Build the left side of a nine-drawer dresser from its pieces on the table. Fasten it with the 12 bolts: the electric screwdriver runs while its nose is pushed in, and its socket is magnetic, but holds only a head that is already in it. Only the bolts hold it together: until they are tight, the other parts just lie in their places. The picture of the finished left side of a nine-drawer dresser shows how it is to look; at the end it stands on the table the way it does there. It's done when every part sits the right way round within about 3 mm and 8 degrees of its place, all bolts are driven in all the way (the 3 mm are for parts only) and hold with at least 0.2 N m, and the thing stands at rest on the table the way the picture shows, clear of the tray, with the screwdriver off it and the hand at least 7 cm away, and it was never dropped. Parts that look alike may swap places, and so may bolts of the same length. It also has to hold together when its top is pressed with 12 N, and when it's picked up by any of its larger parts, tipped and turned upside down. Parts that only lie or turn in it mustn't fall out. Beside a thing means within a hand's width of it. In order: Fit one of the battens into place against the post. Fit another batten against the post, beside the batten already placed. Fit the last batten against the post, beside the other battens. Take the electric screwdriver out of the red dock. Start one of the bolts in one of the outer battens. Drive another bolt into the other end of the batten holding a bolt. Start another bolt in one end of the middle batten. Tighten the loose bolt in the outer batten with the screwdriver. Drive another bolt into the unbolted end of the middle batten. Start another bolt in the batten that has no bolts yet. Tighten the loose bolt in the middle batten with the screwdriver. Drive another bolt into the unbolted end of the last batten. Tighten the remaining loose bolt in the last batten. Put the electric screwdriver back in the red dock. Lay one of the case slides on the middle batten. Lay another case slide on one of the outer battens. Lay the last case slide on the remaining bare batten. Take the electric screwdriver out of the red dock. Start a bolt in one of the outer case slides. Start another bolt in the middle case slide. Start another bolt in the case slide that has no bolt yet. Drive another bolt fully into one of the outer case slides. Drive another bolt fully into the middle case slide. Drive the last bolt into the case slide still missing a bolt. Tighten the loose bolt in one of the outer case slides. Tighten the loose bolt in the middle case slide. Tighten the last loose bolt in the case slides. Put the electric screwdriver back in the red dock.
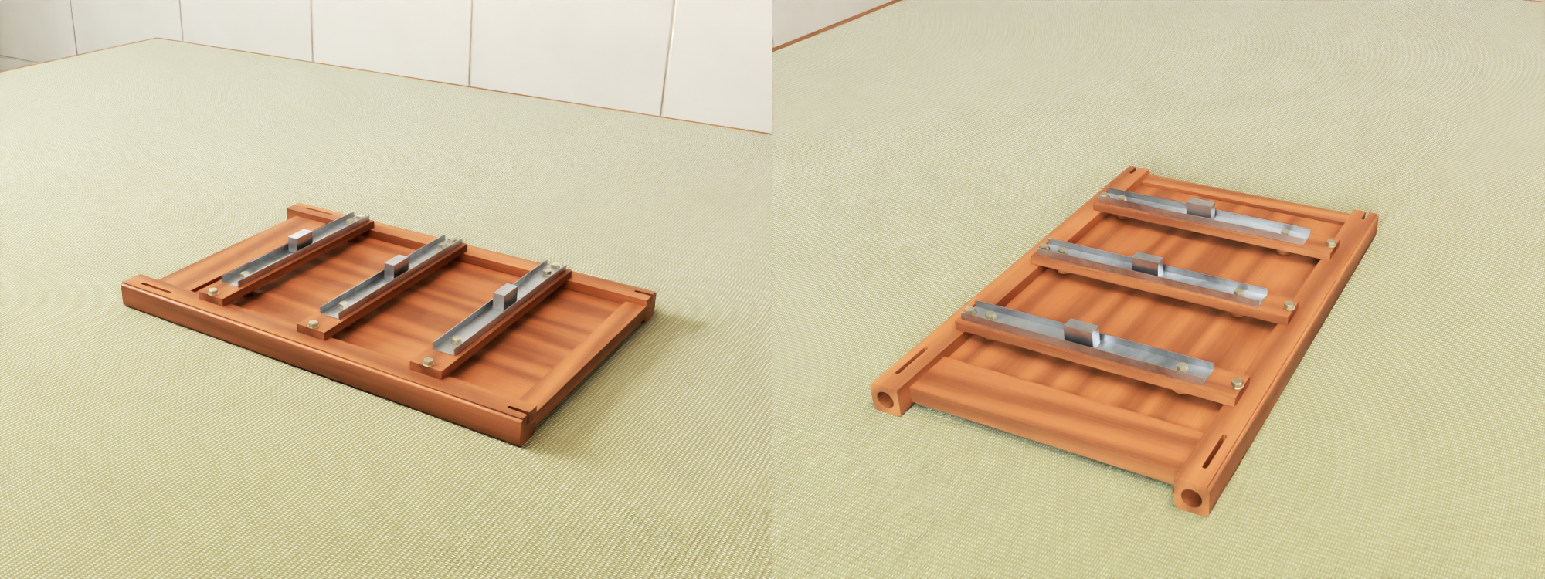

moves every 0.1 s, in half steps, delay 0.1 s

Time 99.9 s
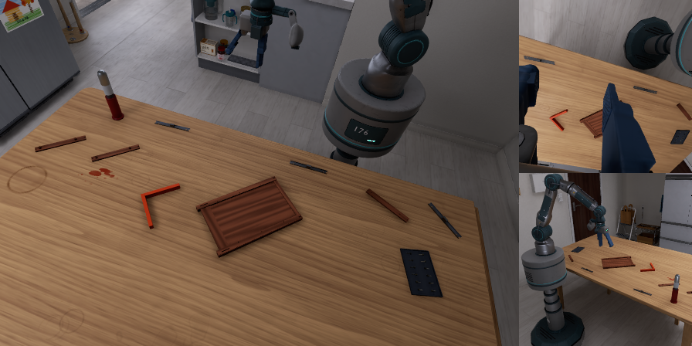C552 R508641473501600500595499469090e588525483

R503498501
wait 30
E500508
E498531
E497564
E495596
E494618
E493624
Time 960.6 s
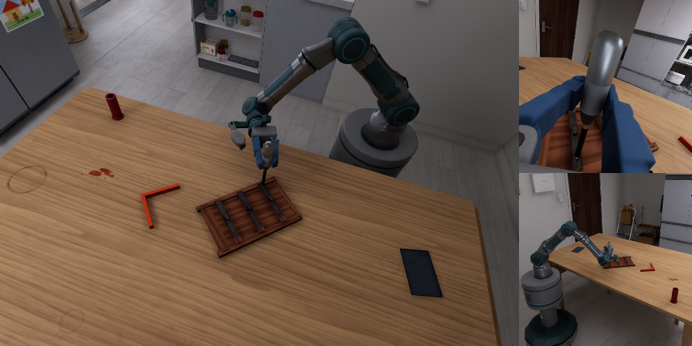C552 R517679395510503401401501490029e578612471

hold
hold
hold
hold
hold
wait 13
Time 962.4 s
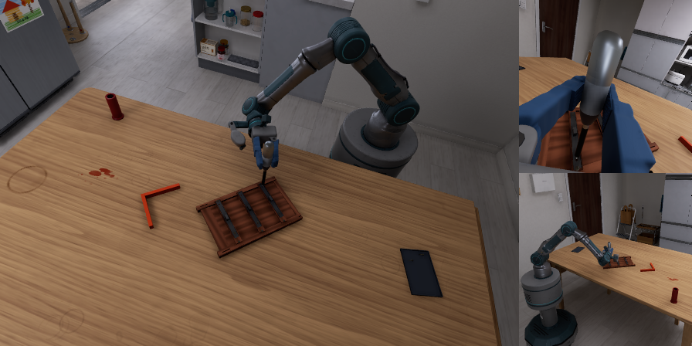C552 R517679395510503401401501490029e578612471

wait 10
R502496502
R502500502
R502504502
hold
R502498500
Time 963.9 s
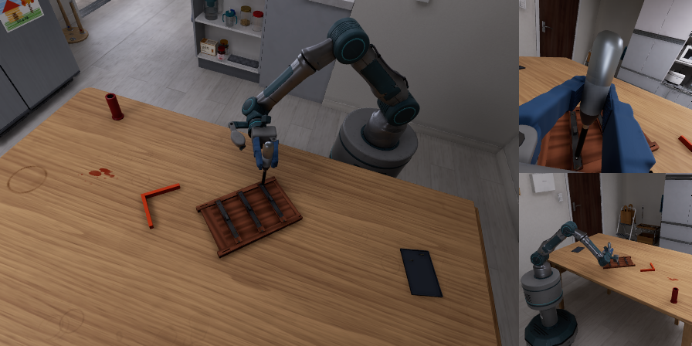C552 R516680395510503401401501490029e578612471

R502498500
hold
R502498502
R502498502
R502498502
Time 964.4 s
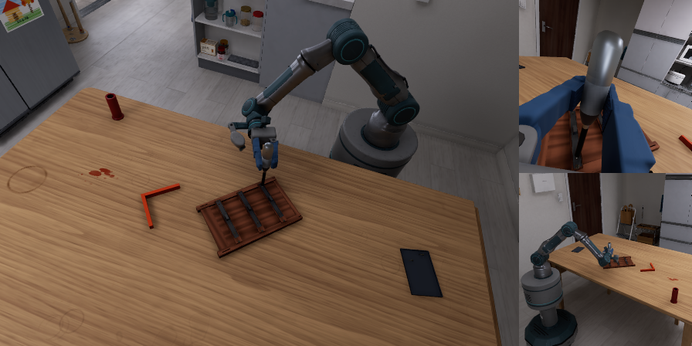C552 R516681395510503401401501490029e577613471

R504498502
R504498500
R502498500
hold
hold
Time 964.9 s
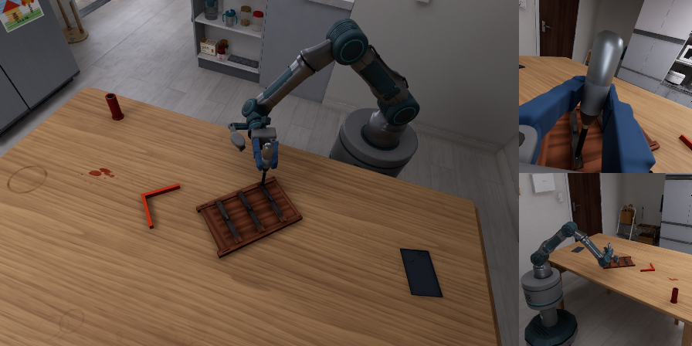C552 R516681395510503401401501490029e577613471

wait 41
R504498500
hold
R504500502
R502500502
hold
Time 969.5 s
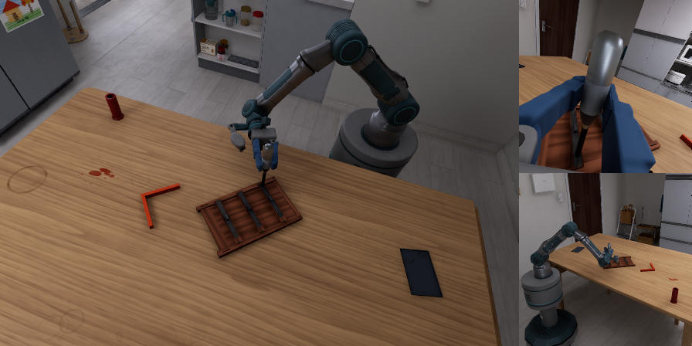C552 R517682395510503401401501490029e577613471

R502498500
hold
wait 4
R502498502
hold
hold
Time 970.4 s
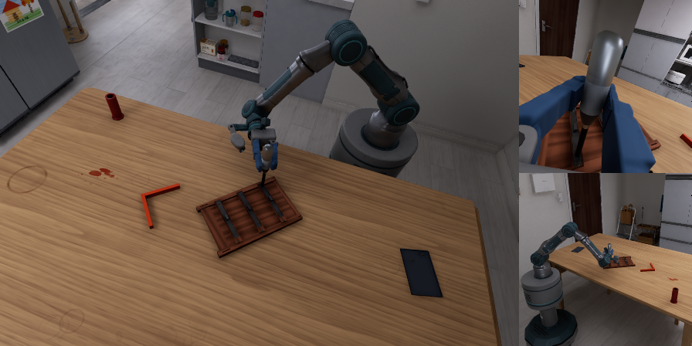C552 R516683395510503401401501490029e576614471

hold
hold
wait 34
R502498502
R502500502
R502502502
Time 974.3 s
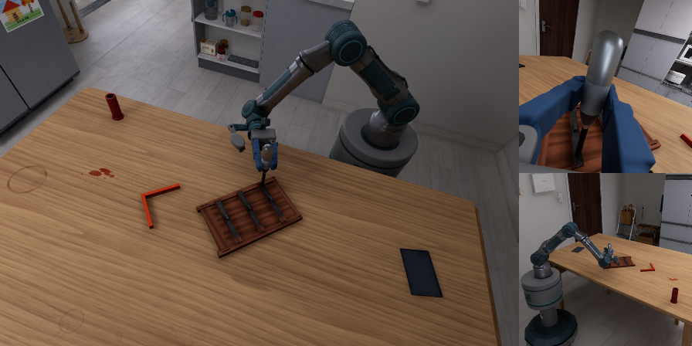C552 R516683395510502401401501490029e576614471

R504504500
R504504500
R504504500
R502504502
hold
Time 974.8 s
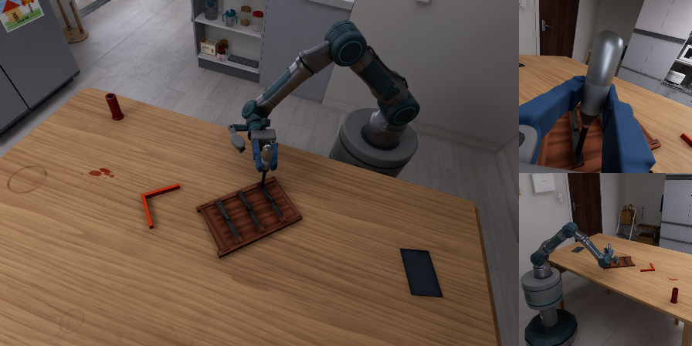C552 R516683395510503401401501490029e576614471

hold
hold
R502504500
hold
hold
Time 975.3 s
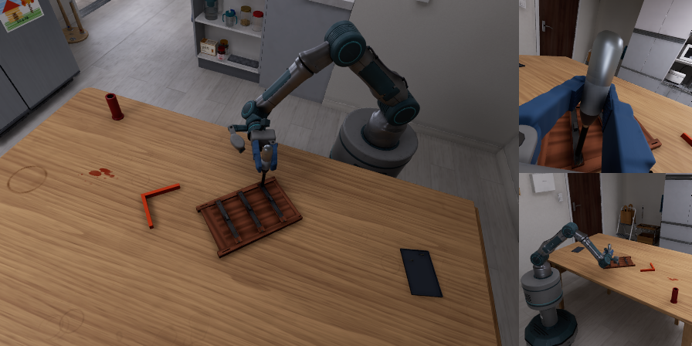C552 R516684395510503401401501490029e576615471

hold
hold
hold
R504500502
R504498502
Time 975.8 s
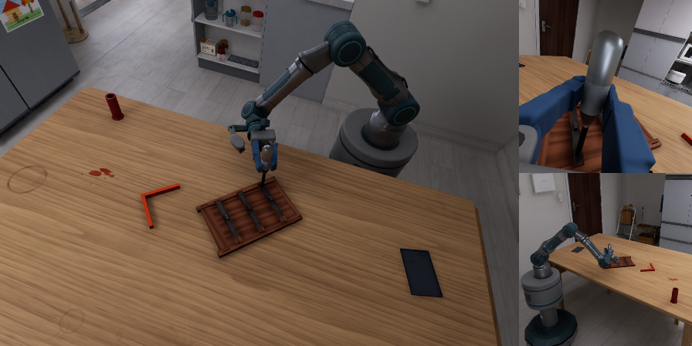C552 R516684395510503401401501490029e576615471

hold
hold
hold
hold
hold
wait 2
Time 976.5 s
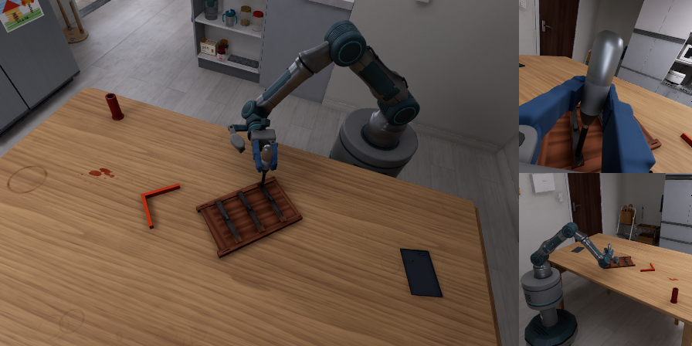C552 R516683395510502401401501490029e576614471

hold
hold
hold
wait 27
R502502500
R502504500
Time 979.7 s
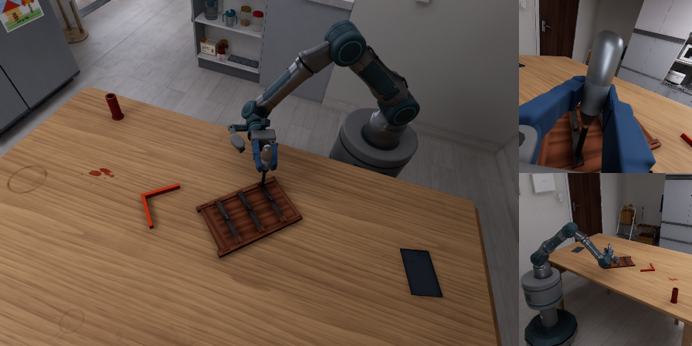C552 R516683395510502401401501490029e576614471

hold
hold
hold
hold
R504502502
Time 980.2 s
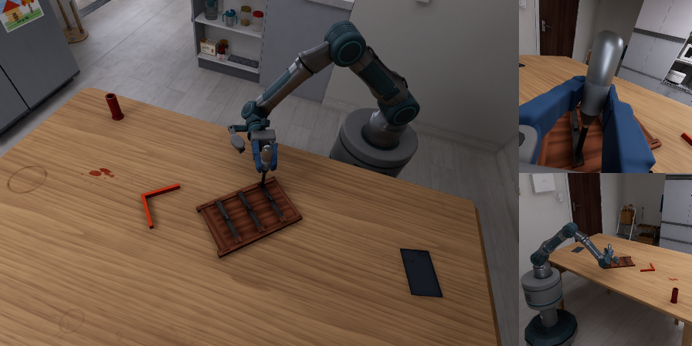C552 R516684395510503401401501490029e576615471

hold
hold
R502502500
hold
hold
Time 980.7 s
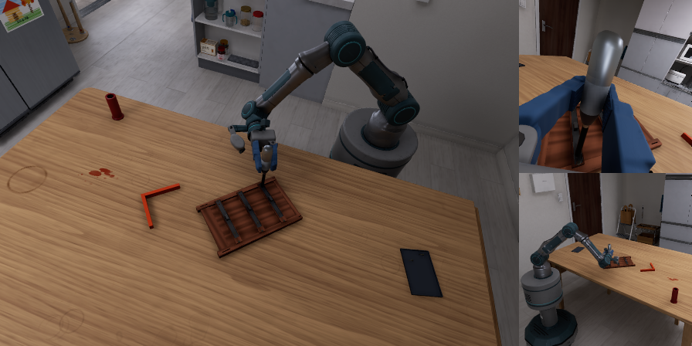C552 R516684395510503401401501490029e576615471

R504502502
hold
hold
hold
R504504500
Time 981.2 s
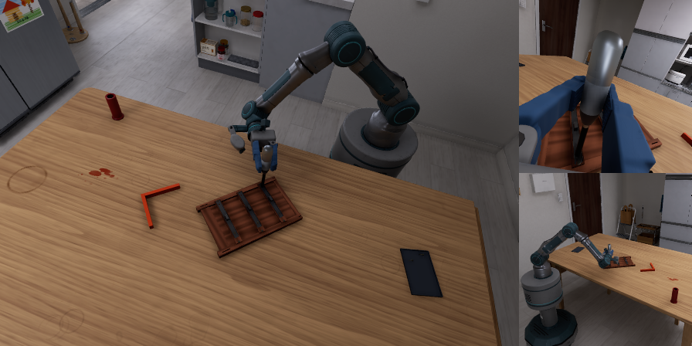C552 R516684395510502401401501490029e576615471

hold
R502502502
hold
hold
hold
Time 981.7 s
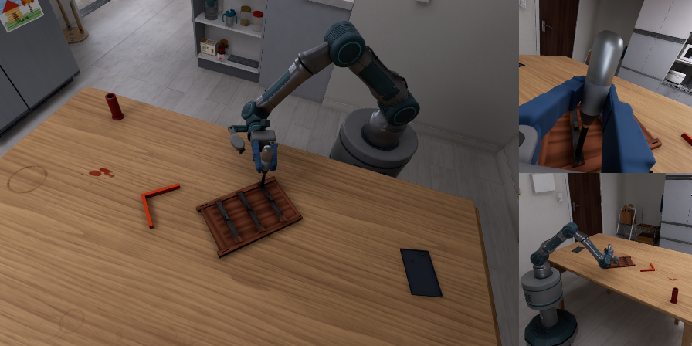C552 R516684395510502401401501490029e575615471

hold
R504504502
hold
hold
R502502500
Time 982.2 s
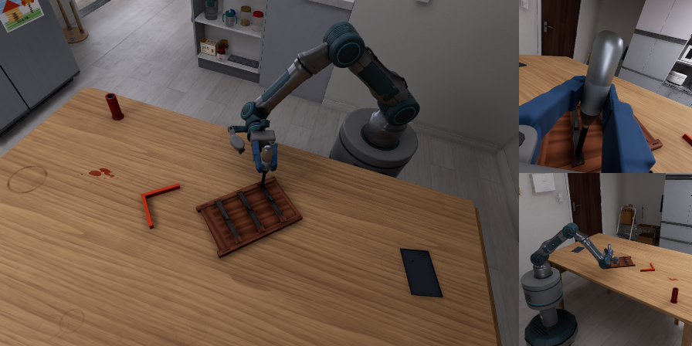C552 R516684395511502401401501489029e575615471

hold
hold
hold
R502498502
R504496502
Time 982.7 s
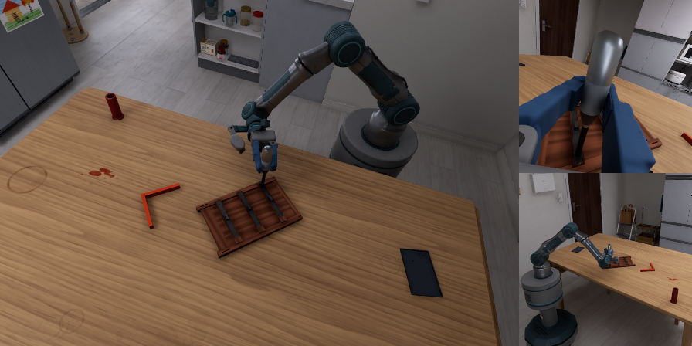C552 R516684395510502401401501490029e575615471

hold
hold
R502498502500500500500
hold
hold
